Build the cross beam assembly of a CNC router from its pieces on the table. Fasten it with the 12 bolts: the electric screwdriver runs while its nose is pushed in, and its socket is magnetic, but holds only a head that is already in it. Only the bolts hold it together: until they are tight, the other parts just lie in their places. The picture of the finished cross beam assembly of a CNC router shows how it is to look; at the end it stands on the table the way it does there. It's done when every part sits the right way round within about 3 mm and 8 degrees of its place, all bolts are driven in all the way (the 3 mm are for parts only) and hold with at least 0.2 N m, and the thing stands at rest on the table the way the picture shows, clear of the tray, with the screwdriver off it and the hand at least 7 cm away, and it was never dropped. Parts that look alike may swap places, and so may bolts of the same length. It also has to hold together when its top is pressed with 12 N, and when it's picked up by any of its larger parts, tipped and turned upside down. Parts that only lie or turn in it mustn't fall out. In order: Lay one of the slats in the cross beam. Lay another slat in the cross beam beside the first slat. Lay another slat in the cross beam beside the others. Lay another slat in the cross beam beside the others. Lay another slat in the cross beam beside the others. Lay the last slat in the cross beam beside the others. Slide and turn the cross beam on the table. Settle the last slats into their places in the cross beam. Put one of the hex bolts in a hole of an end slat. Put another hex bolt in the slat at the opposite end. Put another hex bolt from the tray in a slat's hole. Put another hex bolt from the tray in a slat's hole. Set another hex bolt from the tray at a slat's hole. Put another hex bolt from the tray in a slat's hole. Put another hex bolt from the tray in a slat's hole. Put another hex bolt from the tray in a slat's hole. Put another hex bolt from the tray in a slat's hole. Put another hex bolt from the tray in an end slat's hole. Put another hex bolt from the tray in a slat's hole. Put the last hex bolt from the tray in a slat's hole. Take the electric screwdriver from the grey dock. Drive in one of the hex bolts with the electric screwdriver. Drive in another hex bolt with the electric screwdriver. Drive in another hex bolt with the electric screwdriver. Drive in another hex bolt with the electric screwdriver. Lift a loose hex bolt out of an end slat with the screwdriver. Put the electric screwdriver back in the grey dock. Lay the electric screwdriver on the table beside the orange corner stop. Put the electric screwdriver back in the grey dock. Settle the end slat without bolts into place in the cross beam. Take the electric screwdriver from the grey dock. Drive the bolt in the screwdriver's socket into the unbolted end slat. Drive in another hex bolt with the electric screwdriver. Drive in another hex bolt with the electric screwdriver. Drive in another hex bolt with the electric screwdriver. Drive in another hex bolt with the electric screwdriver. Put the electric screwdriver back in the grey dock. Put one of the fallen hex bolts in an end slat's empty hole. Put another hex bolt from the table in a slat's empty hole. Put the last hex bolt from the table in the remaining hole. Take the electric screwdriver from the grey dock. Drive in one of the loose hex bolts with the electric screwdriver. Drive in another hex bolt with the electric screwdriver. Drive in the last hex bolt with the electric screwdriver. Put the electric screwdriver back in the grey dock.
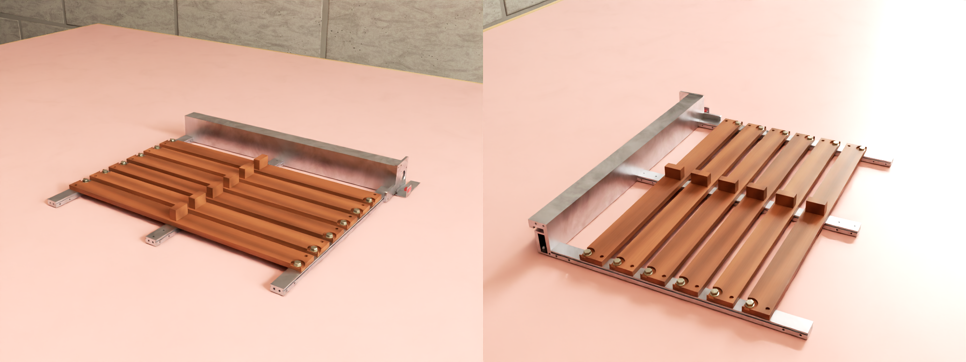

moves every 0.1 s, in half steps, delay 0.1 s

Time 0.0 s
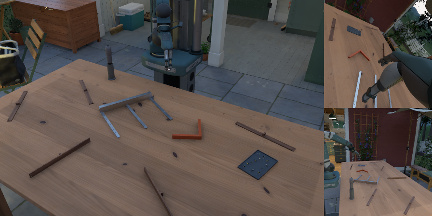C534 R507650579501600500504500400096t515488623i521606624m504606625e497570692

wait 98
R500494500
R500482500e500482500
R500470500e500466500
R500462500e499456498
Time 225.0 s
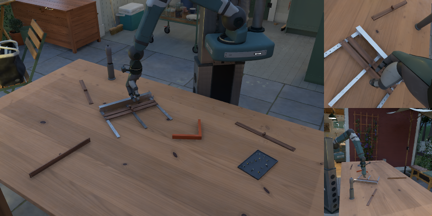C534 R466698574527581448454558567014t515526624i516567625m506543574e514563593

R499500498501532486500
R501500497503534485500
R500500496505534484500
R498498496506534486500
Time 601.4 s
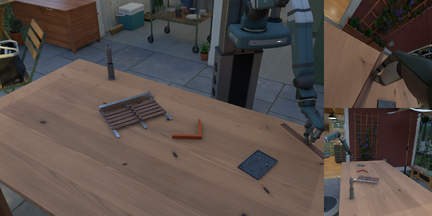C534 R647694480483598491538498408000t515538624i516555626m507545563e635572560

B559500500
R501500497500500500500 B563500501
B565500501
R501500502 B565500500
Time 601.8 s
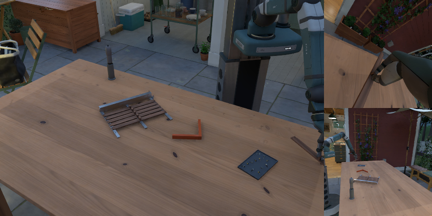C534 R650694458483598490538498408000t515538624i516555626m507545563e638572540

B561500500
B556500500
B548500501
B539500501
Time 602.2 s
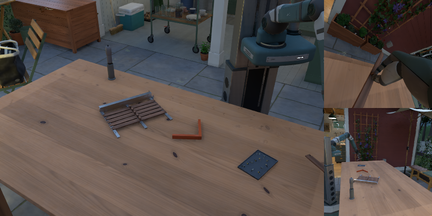C534 R654695432483598491538498408000t515538624i516555626m507545563e642572514

B528500500
B516500500
hold
R499496503
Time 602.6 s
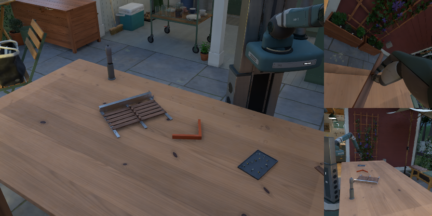C534 R657695419483598491538498408000t515538624i516555626m507545563e644572501

Rt501508498
R497500499
hold
hold
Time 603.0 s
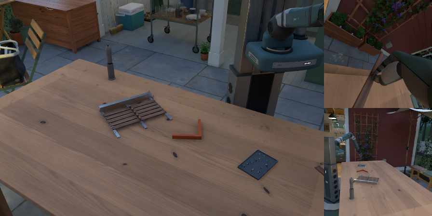C534 R657694419483598490538498408000t515538624i516555626m507545563e644572501

hold
R502500499
hold
hold
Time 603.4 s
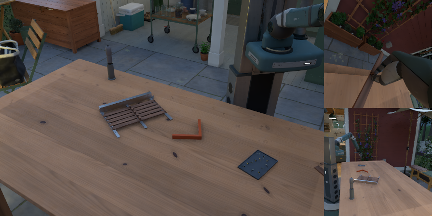C534 R656694419483598490538498408000t515538624i516555626m507545563e644572501

hold
hold
R493488499
R483472498500504500500
R459470495500508500500
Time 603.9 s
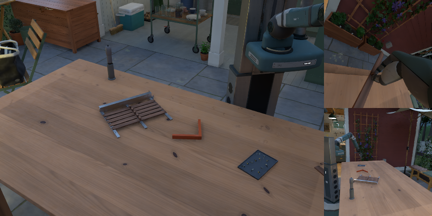C534 R656693419482598490538498408000t515538624i516555626m507545563e643571501

R430478488500512500500
R407490488500516500500
R395496491500518500500
R392498497500520500500
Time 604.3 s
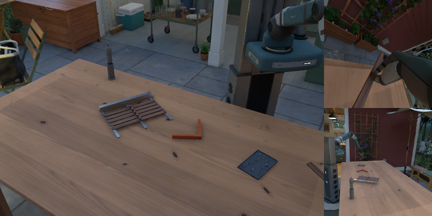C534 R643689417482598492530498405000t515538624i516555626m507545563e637568502

R390498502500520500500
R392498506501518502500
R393498508501518502500
R393500512500518500500
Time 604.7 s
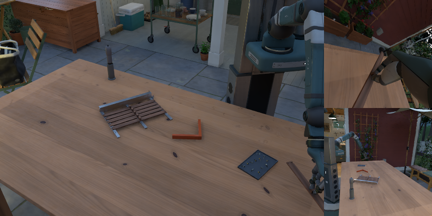C534 R620688417481598495516498401000t515538624i516555626m507545563e626568503

R393504517498518501500
R393504521498518501500
R394502523500518500500
R397498524500518500500
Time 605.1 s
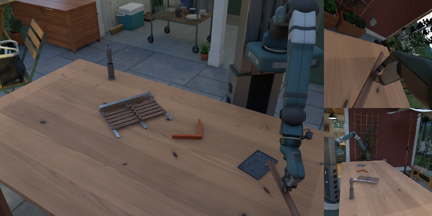C534 R597689421480598497502497400000t515538624i516555626m507545563e615568504

R396498526500518500500
R397498533500518500500
R398498539500518500500
R401498544500518500500
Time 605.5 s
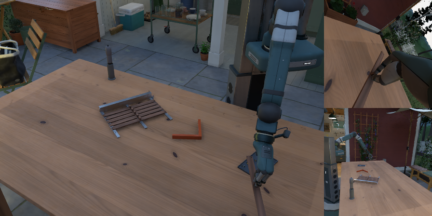C534 R575689426480598500488498401000t515538624i516555626m507545563e605568507

R401500549500518500500
R404500549500518500500
R407502550500518500500
R408502552500518500500
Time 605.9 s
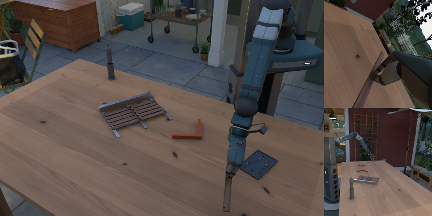C534 R554689436481598503474498403000t515538624i516555626m507545563e596568512

R410500557500518500500
R412498561500518500500
R412498564500518500500
R415498566500518500500
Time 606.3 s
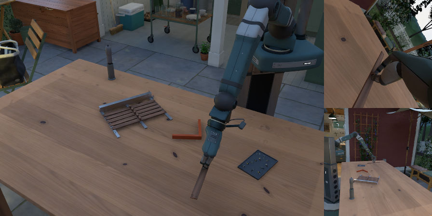C534 R535689448481598506461498408000t515538624i516555626m507545563e587568517

R419500569500518500500
R422500574501518502500
R422500578501518502500
R423498580500520500500
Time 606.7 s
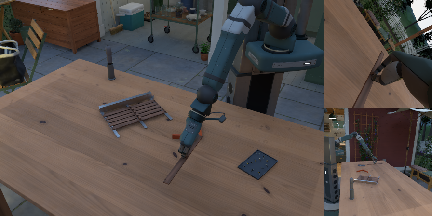C534 R518689463482598508448498414000t515538624i516555626m507545563e579569524

R426498581500520500500
R431500583501518502500
R437500586501518502500
R443500588500518500500
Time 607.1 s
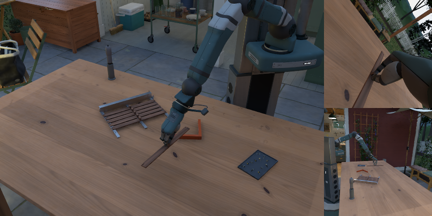C534 R502688480483598511437498423000t515538624i516555626m507545563e571569532

R444498589500518500500
R445500591500518500500
R447502595501518502500
R450502597501518502500
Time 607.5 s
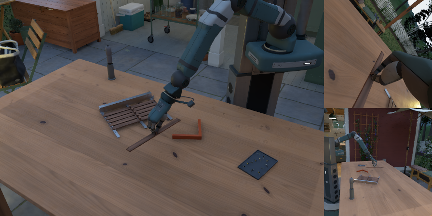C534 R490688499485598513426498432000t515538624i516555626m507545563e566569541

R455502597500518500500
R459500597500518500500
R461500601500518500500
R465502596500518500500
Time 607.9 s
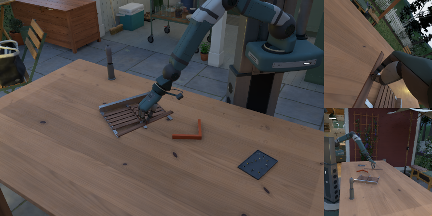C534 R480689519487598515418497443000t515538624i516555626m507545563e561569551

R470510589500516500500
R479522570500512500500
R486536546501508502500
R494544526
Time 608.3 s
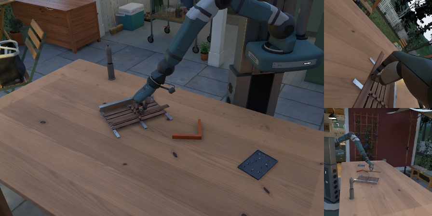C534 R474691537489598516412498453000t515538624i516555626m507545563e558571559

R497540511
R497526504
Rt501508497
hold
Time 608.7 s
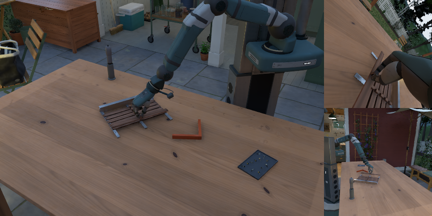C534 R473700541489598516411497455000t515538624i516555626m507545563e555577560

hold
Ri501492498
hold
hold
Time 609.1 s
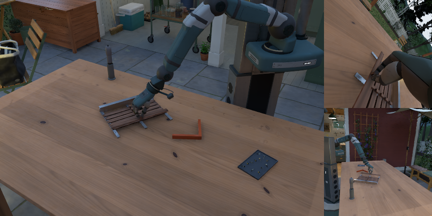C534 R473700541488598516411497455000t515538624i516556626m507545563e555578560

hold
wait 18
Ri501492497
hold
hold
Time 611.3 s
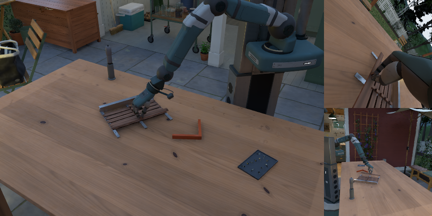C534 R473700541488598516411497455000t515538624i516555626m507545563e555577560

hold
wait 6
R505506504502500499500
R512518514504496498500t500507498
R511526517506496499500
